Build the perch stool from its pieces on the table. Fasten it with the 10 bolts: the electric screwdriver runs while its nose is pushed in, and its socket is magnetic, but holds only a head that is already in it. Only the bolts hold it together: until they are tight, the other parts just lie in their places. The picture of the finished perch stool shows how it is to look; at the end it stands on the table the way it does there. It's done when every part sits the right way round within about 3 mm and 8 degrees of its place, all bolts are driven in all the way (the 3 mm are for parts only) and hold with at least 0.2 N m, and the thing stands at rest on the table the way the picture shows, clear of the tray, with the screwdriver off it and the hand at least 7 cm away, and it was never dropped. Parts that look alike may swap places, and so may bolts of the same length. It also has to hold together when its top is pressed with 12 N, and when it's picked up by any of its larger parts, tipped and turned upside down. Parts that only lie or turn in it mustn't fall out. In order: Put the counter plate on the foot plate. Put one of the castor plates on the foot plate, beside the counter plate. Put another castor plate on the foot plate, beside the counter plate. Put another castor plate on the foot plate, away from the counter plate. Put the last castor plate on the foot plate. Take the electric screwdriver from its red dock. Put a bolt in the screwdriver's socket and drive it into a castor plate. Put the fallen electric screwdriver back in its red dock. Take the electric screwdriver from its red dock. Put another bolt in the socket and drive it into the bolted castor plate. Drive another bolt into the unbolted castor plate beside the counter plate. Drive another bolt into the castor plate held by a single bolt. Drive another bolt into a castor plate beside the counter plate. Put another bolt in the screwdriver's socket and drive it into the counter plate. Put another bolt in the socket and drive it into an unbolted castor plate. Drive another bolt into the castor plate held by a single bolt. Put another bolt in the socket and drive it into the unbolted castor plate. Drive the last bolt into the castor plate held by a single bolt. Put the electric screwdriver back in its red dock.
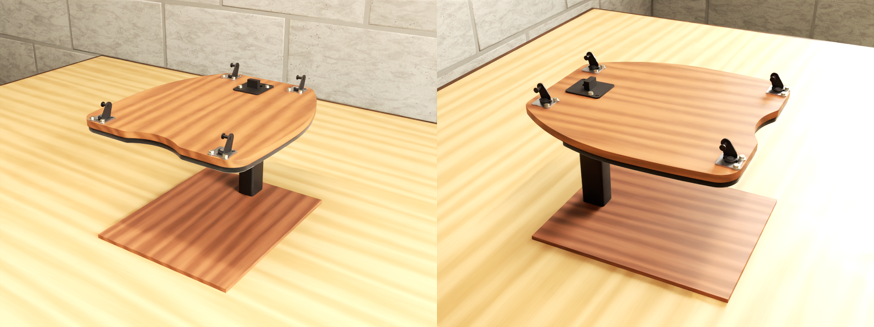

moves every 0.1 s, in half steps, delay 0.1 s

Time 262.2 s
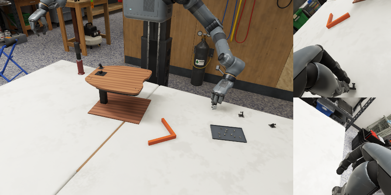C532 R339584563500600500432500426012t517526623i525567625m506544575r487540567e391490651 L591648478499600500569501572000t516460624i524450625m506456569r487459561e602573578

L501502490t501497499
L503502490i500503499m500500502r500500502
L503502492m500500502
L501502492
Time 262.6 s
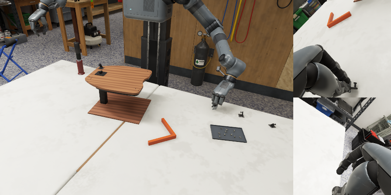C532 R339584563500600500432500426012t517526623i525567625m506544575r487540567e391490651 L591648476499600500569501572000t516460624i524450625m506456570r487459563e602573576

L501502492t501496499i500504499
L503502492
L503504492
L503506490t501495498i499505498m500500499
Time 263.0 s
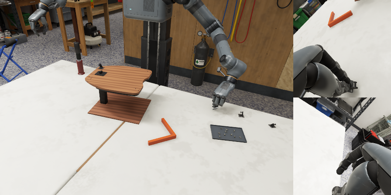C532 R339584563500600500432500426012t517526623i525567625m506544575r487540567e391490651 L592649474499600500569501572000t516460624i524450625m506456571r487459563e601573574

L503508490m500500498r500500499
L503508492r500500498
L501508494t502495499m500500498
L500506496m500500498r500500498
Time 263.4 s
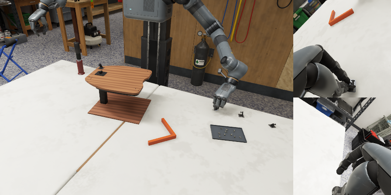C532 R339584563500600500432500426012t517526623i525567625m506544575r487540567e391490651 L592650472499600500569501572000t515459623i524450625m506456569r487459561e601574571

L500496500
L500488502
L500482500m500500499r500500499
L502480498
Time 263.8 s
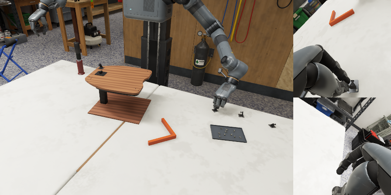C532 R339584563500600500432500426012t517526623i525567625m506544575r487540567e391490651 L592648472499600500569501572000t516459623i524450625m506456568r487459560e602573572

L502478498t501501500i500499500m500500501r500500501
L504476497t501509500i501489501m500500505r500501505
L507474495t501514500i502481501m500500506r500500506
L507470493500502500500t501513500i502485500m500500506r500501505
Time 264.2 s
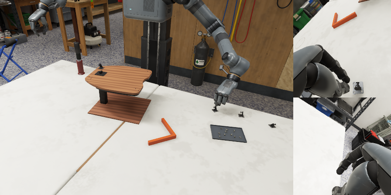C532 R339584563500600500432500426012t517526623i525567625m506544575r487540567e391490651 L593643472499600500569501572000t517466623i525441626m506456571r487459564e603571572

L507472495r500500503
L504480497
L502488498
hold
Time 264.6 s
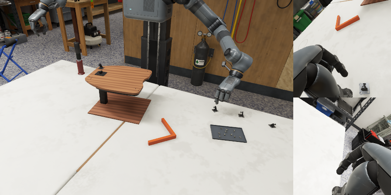C532 R339584563500600500432500426012t517526623i525567625m506544575r487540567e391490651 L594638471499600500570501571013t517474623i525433625m506456575r487460567e604570572

hold
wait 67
L498506504500502500500
L493518511500506500500
L488530517500512500500
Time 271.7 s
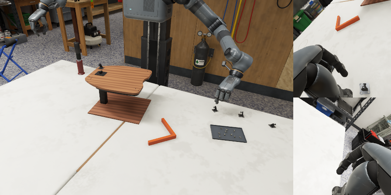C532 R339584563500600500432500426012t517526623i525567625m506544575r487540567e391490651 L594639471499600501571501571013t517474623i525433625m506456575r487459567e604570572

L488538517500518500500
L490538513500520500500
L493530505500516500500
L498520502500510500500
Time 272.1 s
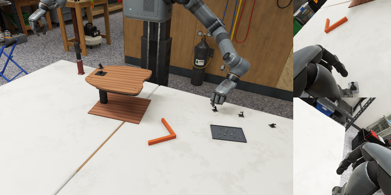C532 R339584563500600500432500426012t517526623i525567625m506544575r487540567e391490651 L591647475499600500579501561013t517474623i525433625m506456575r487459567e602572570

L500512502
L500508502
L500506502
L500504500
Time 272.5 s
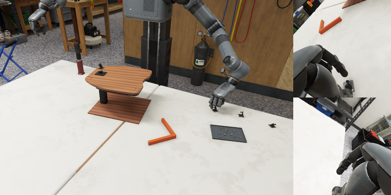C532 R339584563500600500432500426012t517526623i525567625m506544575r487540567e391490651 L591650475499600500581501558013t517474623i525433625m506456575r487459567e602573569

L500504500
hold
L500502500
hold
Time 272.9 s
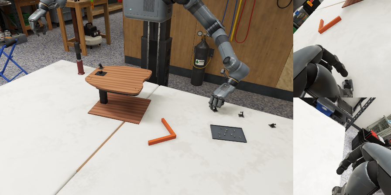C532 R339584563500600500432500426012t517526623i525567625m506544575r487540567e391490651 L591650475499600501581501559013t517474623i525433625m506456575r487459567e602573569

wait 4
Lt500498500i500502500
Lt500495500i500505500
hold
Lt500496500i500506500
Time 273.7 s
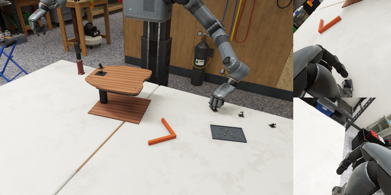C532 R339584563500600500432500426012t517526623i525567625m506544575r487540567e391490651 L591651475499600501581501559008t517470623i525436625m506456575r487459567e602573569

Lt500496500i500506500
Lt500496500i500506500
Lt500496500i500506500
Lt500496500
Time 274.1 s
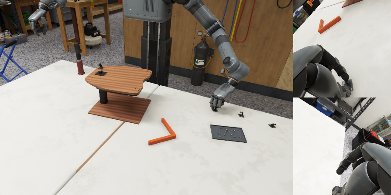C532 R339584563500600500432500426012t517526623i525567625m506544575r487540567e391490651 L591651475499600501581501559001t517467624i524442626m506456575r487459567e602573569

Lt500497499i500504498
Lt501494498i500507497m500500497r500500497
hold
Lt501492498i499508498m500500497r500500497
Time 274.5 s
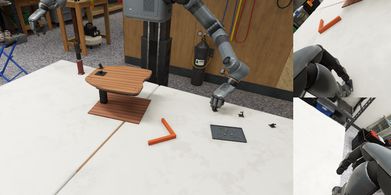C532 R339584563500600500432500426012t517526623i525567625m506544575r487540567e391490651 L591651475499600501581501559000t517466623i524443625m506456573r487459565e602573569

Lm500500497r500500497
Lm500500497r500500497
Lm500500497
Lm500500497r500500497
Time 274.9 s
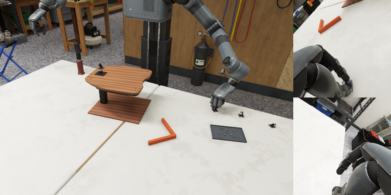C532 R339584563500600500432500426012t517526623i525567625m506544575r487540567e391490651 L591651475499600500581501559000t516466623i524444625m506456569r487459561e602573569

Lt502493498m500500497
Lm500500497r500499498
Lm500499498
Lr500499499
Lr500499499
hold
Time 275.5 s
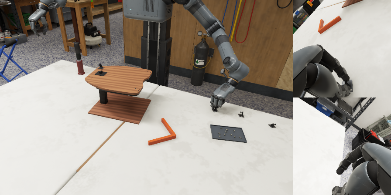C532 R339584563500600500432500426012t517526623i525567625m506544575r487540567e391490651 L591651475499600500581501559000t516466623i524444625m506455565r487458558e602573569

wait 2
L500494500
L496478498
L486460496500498500500t503493498
L467446494500492500500i499508497
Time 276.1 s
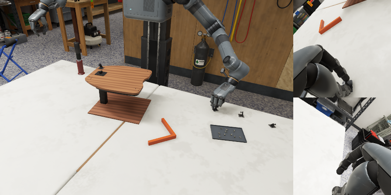C532 R339584563500600500432500426012t517526623i525567625m506544575r487540567e391490651 L590647474499600500581501559000t516466623i524444625m506455565r487458558e603572570

L449438490500488500500
L435438484500486500500
L426440481500486500500
L420442482502486500500
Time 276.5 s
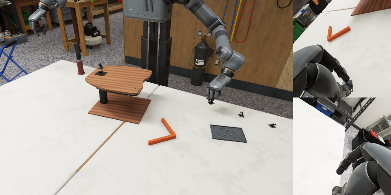C532 R339584563500600500432500426012t517526623i525567625m506544575r487540567e391490651 L578634472499600500575500566000t517467623i524444625m506455565r487458558e604570573

L418442482500486500500
L417442484500486500500
L419442484500486502500
L418442482500486502500
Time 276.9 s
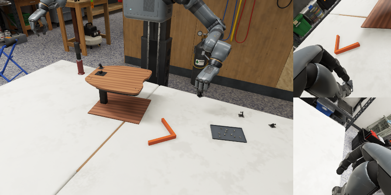C532 R339584563500600500432500426012t517526623i525567625m506544575r487540567e391490651 L560621468499600501568500574000t517467623i524444625m506455565r487458558e602572569

L418442480500486500500
L418442478500486500500
L418442478500488502500
L420442480500488500500
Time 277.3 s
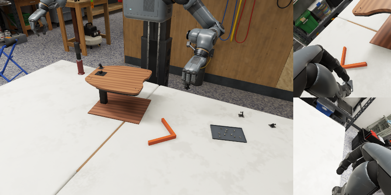C532 R339584563500600500432500426012t517526623i525567625m506544575r487540567e391490651 L542608463499600501559500581000t517467623i524444625m506455565r487458558e598576559

L420442482500486500500
L420444482500486500500
L418446482500486500500
L419446484498486500500
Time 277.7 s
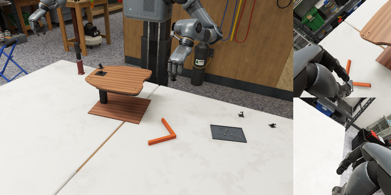C532 R339584563500600500432500426012t517526623i525567625m506544575r487540567e391490651 L524596459499600501551500586000t517467623i524444625m506455565r487458558e590577543

L417446488498488502500
L410450493500488502500
L407458503500486500500
L405470518500486500500
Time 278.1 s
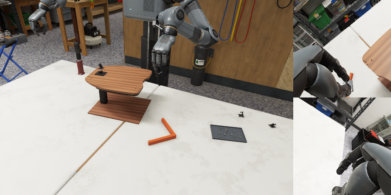C532 R339584563500600500432500426012t517526623i525567625m506544575r487540567e391490651 L505584457499600500541500591000t517467623i524444625m506455565r487458558e577577528

L407482531500486500500
L408494539500486500500
L412500543500488500500
L415502550500488500500
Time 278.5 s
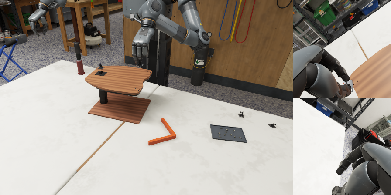C532 R339584563500600500432500426012t517526623i525567625m506544575r487540567e391490651 L485581464499600500531500595000t517467623i524444625m506455565r487458558e562578522

L413506548500486500500
L407514535500486500500
L403522520500488500500
L404528510500488502500
